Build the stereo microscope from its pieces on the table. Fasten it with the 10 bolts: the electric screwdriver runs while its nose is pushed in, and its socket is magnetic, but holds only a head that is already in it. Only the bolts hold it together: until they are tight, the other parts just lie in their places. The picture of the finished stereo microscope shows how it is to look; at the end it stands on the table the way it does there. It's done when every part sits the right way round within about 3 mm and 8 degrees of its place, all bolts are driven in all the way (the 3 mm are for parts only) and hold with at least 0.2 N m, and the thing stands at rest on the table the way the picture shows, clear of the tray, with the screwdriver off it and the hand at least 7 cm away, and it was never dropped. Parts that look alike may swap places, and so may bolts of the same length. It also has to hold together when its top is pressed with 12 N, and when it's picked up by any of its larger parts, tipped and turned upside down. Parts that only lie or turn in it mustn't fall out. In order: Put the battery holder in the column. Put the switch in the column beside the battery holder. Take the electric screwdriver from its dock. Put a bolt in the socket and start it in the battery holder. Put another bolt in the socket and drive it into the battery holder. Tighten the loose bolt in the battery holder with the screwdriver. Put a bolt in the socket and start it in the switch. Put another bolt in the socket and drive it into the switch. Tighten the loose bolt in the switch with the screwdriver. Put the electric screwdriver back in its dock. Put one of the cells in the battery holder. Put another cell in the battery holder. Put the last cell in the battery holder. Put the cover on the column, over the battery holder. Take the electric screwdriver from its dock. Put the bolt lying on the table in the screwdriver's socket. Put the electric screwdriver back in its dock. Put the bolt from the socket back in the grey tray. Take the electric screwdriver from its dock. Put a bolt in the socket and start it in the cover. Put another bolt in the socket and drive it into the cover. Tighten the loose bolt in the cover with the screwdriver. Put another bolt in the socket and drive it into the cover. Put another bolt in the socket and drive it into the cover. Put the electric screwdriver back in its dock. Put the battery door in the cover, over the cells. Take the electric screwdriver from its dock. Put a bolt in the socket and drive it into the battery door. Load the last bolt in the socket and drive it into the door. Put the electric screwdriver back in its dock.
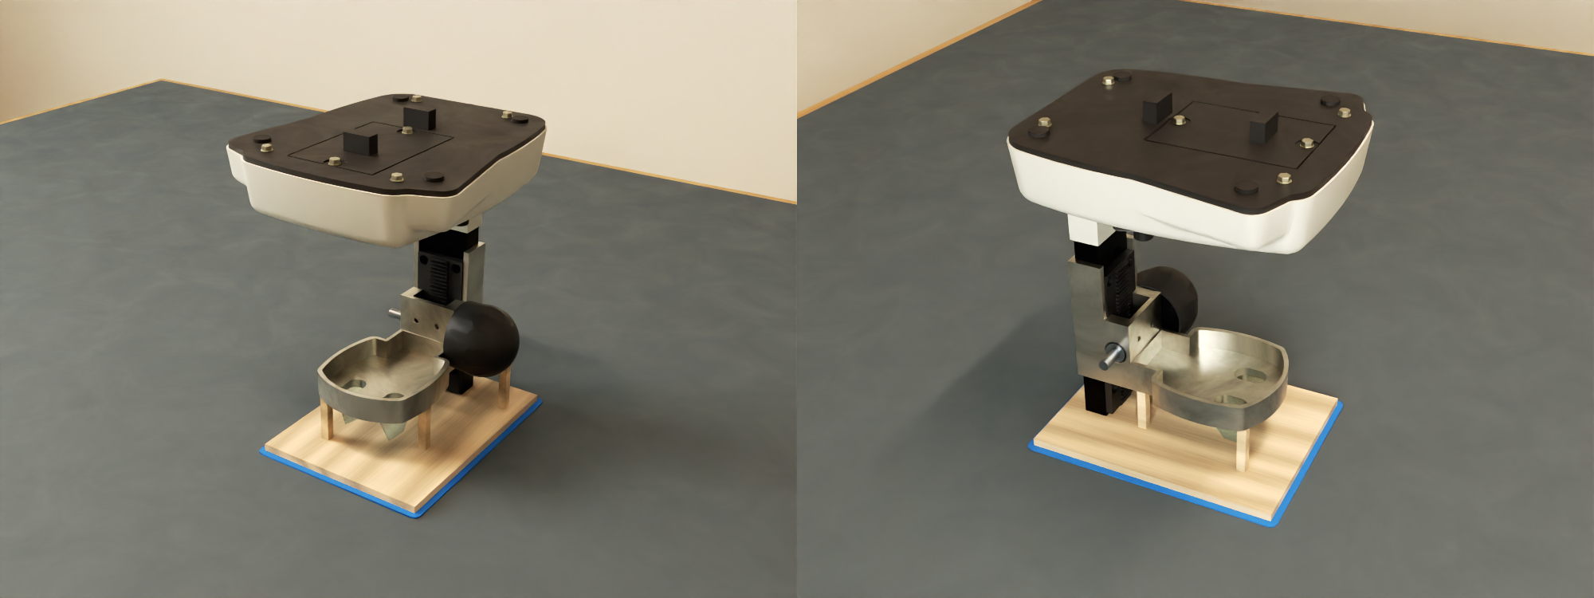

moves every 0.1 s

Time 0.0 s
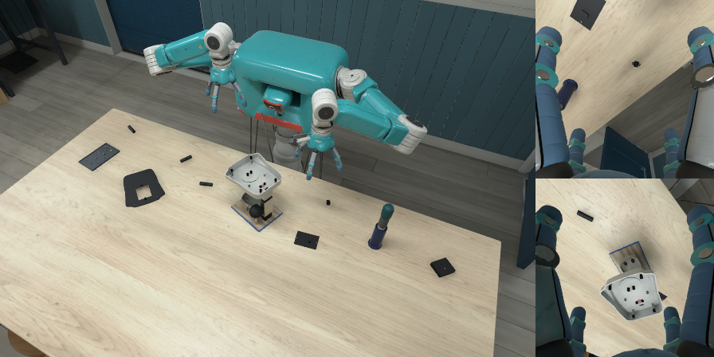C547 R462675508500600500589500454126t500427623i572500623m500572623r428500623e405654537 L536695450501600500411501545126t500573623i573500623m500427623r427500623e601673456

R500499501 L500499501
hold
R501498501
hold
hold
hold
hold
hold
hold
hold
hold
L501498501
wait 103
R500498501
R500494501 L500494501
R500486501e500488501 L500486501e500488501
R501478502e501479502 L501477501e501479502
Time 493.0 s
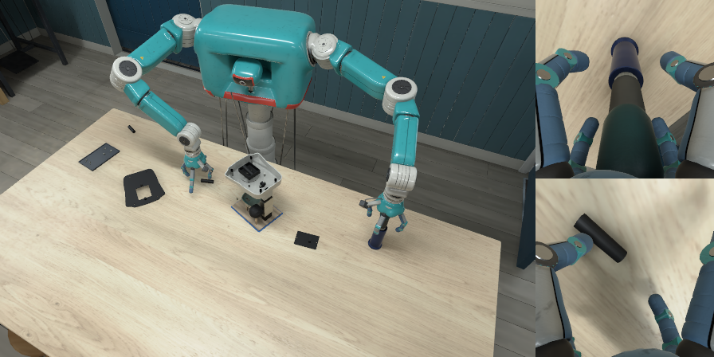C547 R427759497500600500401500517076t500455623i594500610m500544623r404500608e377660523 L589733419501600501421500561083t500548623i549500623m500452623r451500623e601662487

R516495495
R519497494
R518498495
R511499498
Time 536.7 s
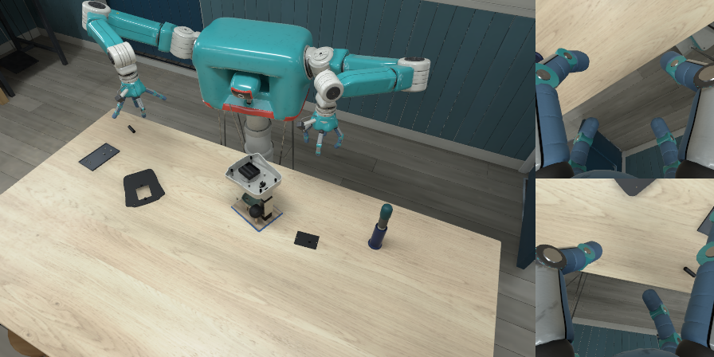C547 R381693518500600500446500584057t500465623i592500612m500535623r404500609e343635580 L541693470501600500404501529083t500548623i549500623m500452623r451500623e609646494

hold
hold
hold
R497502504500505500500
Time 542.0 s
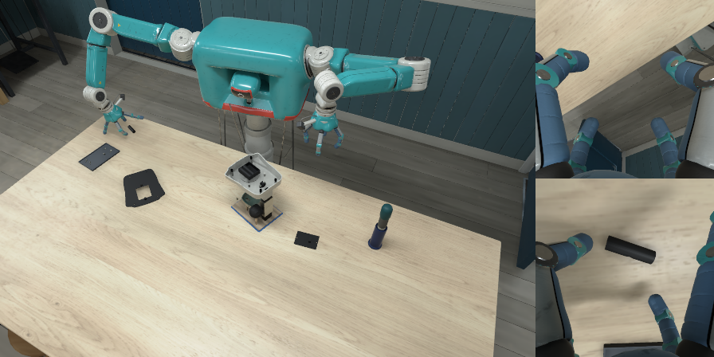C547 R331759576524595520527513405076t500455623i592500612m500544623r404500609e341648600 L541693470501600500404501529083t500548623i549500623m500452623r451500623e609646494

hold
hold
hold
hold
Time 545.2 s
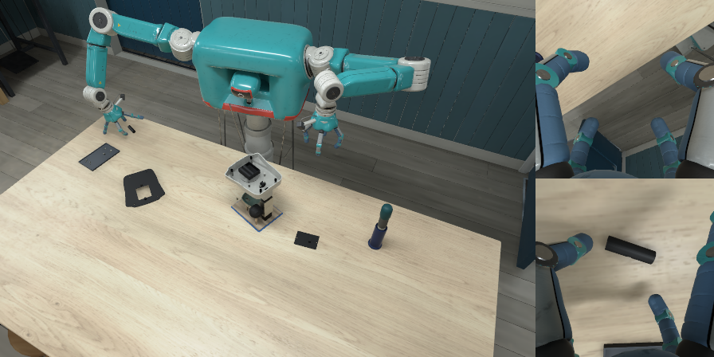C547 R331759576524595520527513405076t500455623i592500612m500544623r404500609e341648600 L541693470501600500404501529083t500548623i549500623m500452623r451500623e609646494

hold
hold
hold
hold
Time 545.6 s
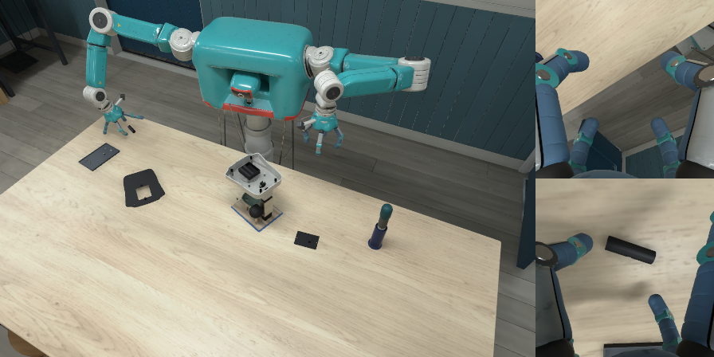C547 R331759576524595520527513405076t500455623i592500612m500544623r404500609e341648600 L541693470501600500404501529083t500548623i549500623m500452623r451500623e609646494

hold
hold
hold
hold
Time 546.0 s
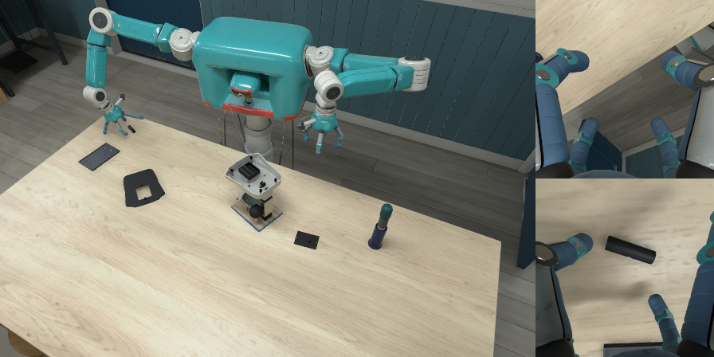C547 R331759576524595520527513405076t500455623i592500612m500544623r404500609e341648600 L541693470501600500404501529083t500548623i549500623m500452623r451500623e609646494

hold
R501498500
R507498499496494503500
R515499498490485506500
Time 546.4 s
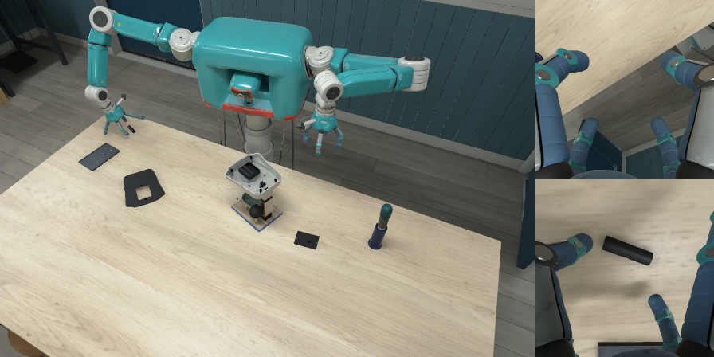C547 R333759576520597517533510406076t500455623i592500612m500544623r404500608e341647601 L541693470501600500404501529083t500548623i549500623m500452623r451500623e609646494

R522498498487479509500
R523498497487477510500
R520500496488480509500
R516502497491484508500e504499509
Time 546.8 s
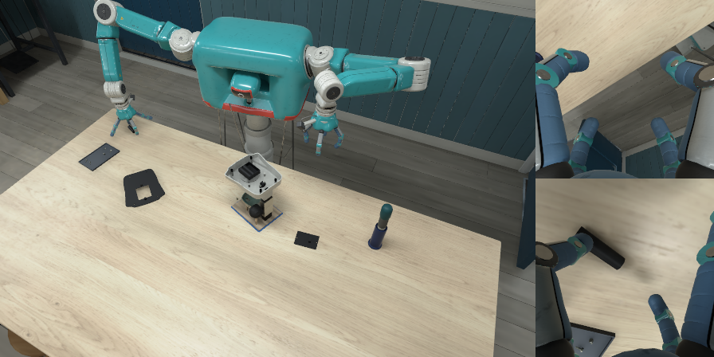C547 R341759574505600504558501418076t500455623i592500612m500544623r404500608e344643608 L541693470501600500404501529083t500548623i549500623m500452623r451500623e609646494

R509503498495491505500
R503504498
R500504501
R500503501
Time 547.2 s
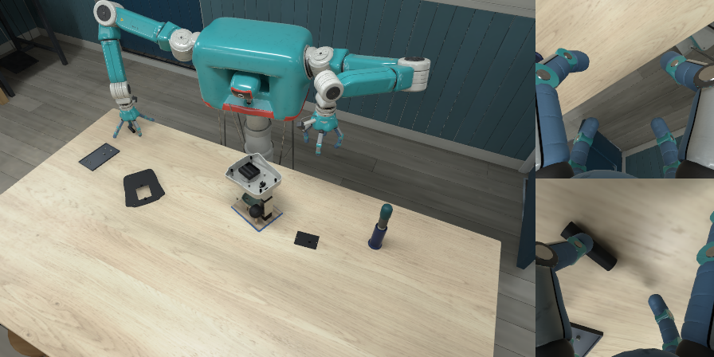C547 R343762573500600500564500423076t500455623i592500612m500544623r404500608e344644608 L541693470501600500404501529083t500548623i549500623m500452623r451500623e609646494

R499501500
R497501499
R495500497t500500501
R494500496
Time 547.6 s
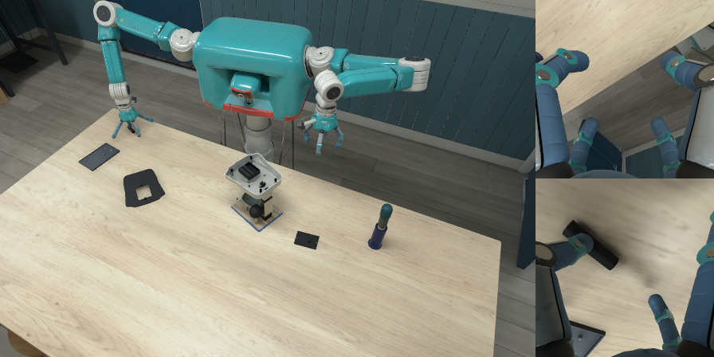C547 R342762572500600500564500423076t500455623i592500612m500544623r404500608e344645607 L541693470501600500404501529083t500548623i549500623m500452623r451500623e609646494

R494501496
R494501496
R494502496
R495502496
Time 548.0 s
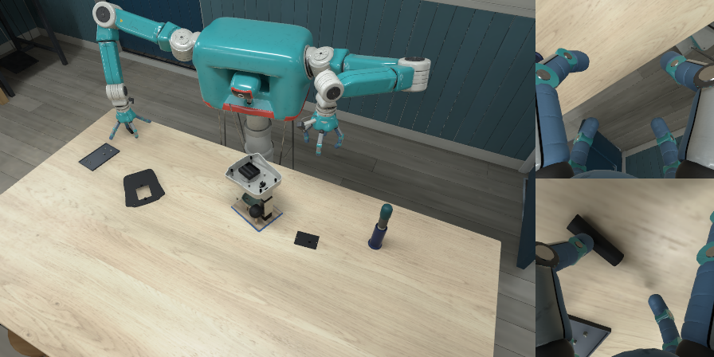C547 R340762571499600500564501423076t500456623i592500612m500544623r404500608e343645606 L541693470501600500404501529083t500548623i549500623m500452623r451500623e609646494

R495502497
R495502497
R496503498
hold
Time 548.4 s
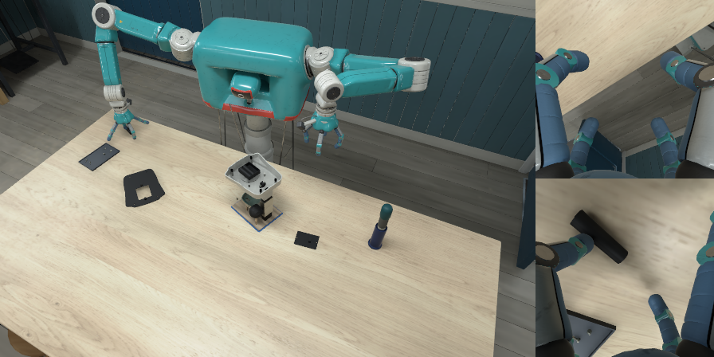C547 R337762569499600501564501423075t500456623i592500612m500544623r404500608e343646605 L541693470501600500404501529083t500548623i549500623m500452623r451500623e609646494

R500502501
R500501501t500499501
R501500501
R501499502
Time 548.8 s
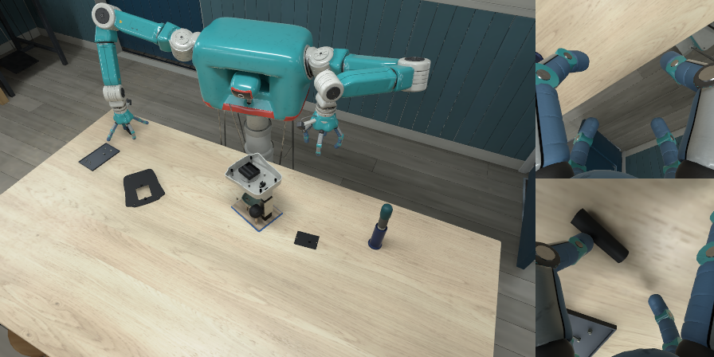C547 R337762569499600500564501423076t500455624i592500612m500544623r404500608e343646605 L541693470501600500404501529083t500548623i549500623m500452623r451500623e609646494

R501495502
R501491503t500499500
R497492507
R493496514t500500499
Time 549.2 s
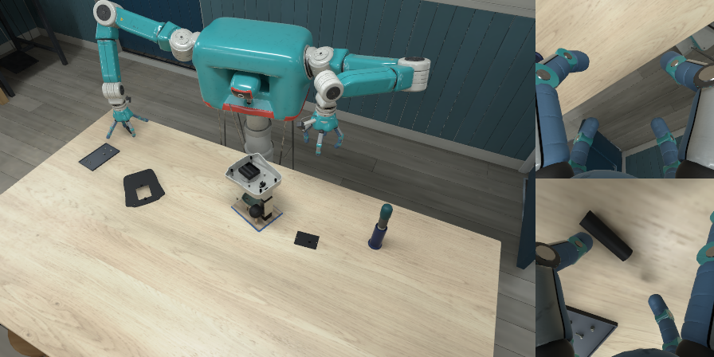C547 R337760571500600500564500423077t500455624i592500612m500544623r404500608e344644607 L541693470501600500404501529083t500548623i549500623m500452623r451500623e609646494

R491498518
R491498517
R494498511
hold
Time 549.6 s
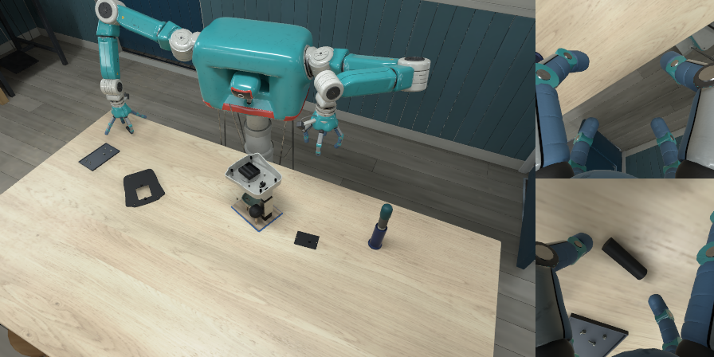C547 R333760577500600500564500423076t500455623i592500612m500544623r404500608e345643610 L541693470501600500404501529083t500548623i549500623m500452623r451500623e609646494

R500499501
hold
hold
hold
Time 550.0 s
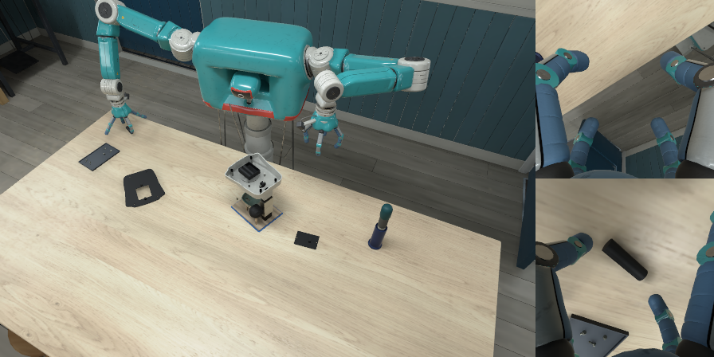C547 R333760577500600500564500423076t500455623i592500612m500544623r404500608e345643610 L541693470501600500404501529083t500548623i549500623m500452623r451500623e609646494

hold
hold
hold
hold
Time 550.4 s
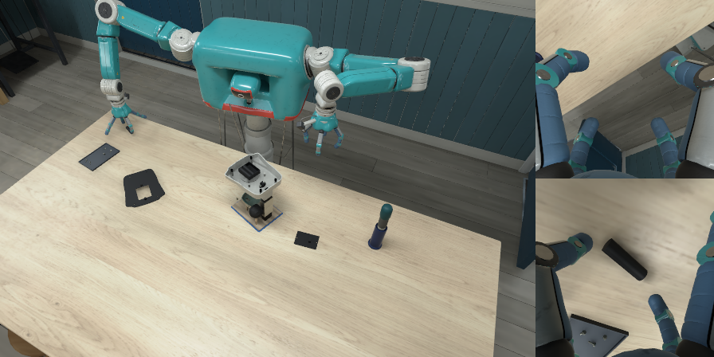C547 R333760577500600500564500423076t500455623i592500612m500544623r404500608e345643610 L541693470501600500404501529083t500548623i549500623m500452623r451500623e609646494

hold
hold
hold
hold
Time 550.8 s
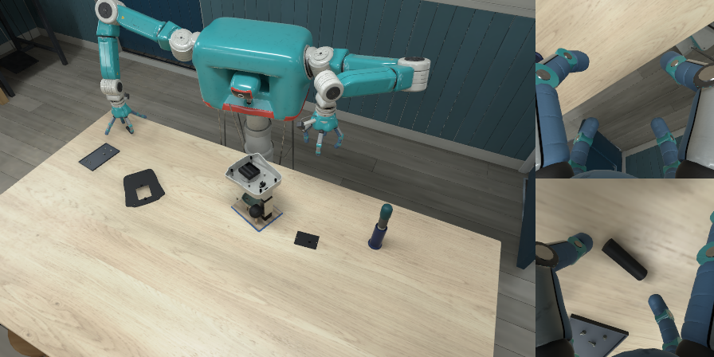C547 R333760577500600500564500423076t500455623i592500612m500544623r404500608e345643610 L541693470501600500404501529083t500548623i549500623m500452623r451500623e609646494

hold
hold
hold
hold
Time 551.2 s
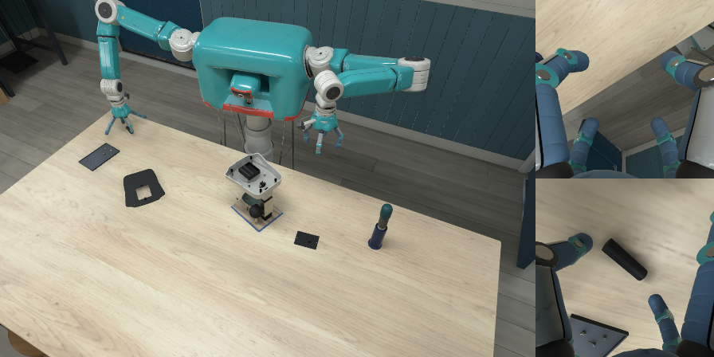C547 R333760577500600500564500423076t500455623i592500612m500544623r404500608e345643610 L541693470501600500404501529083t500548623i549500623m500452623r451500623e609646494

hold
hold
hold
hold
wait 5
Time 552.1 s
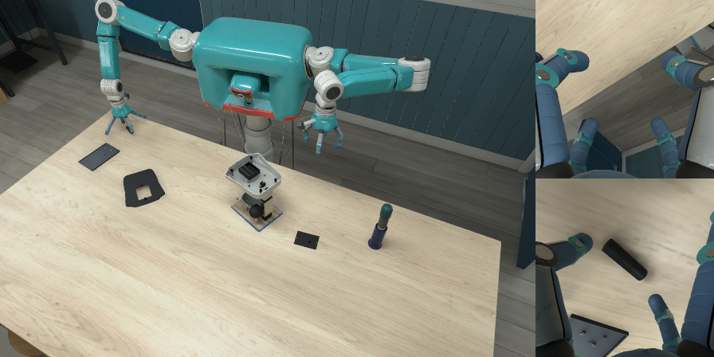C547 R333760577500600500564500423076t500455623i592500612m500544623r404500608e345643610 L541693470501600500404501529083t500548623i549500623m500452623r451500623e609646494

hold
hold
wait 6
R505497495
R513496489500499500500
